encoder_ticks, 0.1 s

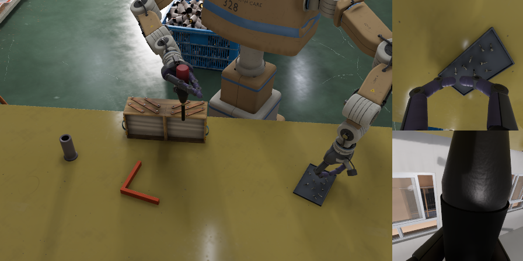R joints 70 9 -76 72 3 -10 -24, 615 103 1119, 64 76 3, -76 64 1, 0, tips 0 24 143, 0 31 158. L joints 76 60 -93 71 -74 3 -119, 368 491 793, -6 -8 -100, 77 -64 1, 6, tips 0 11 130, 0 -11 130. Torso joints 494. Base. Camera 1282 576 1781, -60 -39 -70, -56 83 1
2843,2147,1189,2865,2079,1939,1780,0,0,24,143,0,31,158,2913,2729,993,2851,1201,2079,692,6,0,11,130,0,-11,130,494,0,0,2048

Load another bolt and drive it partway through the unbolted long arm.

2846,2148,1189,2866,2072,1935,1784,0,4,60,105,-4,-30,136,2907,2722,987,2838,1209,2075,680,6,0,11,130,0,-11,131,494,0,0,2048
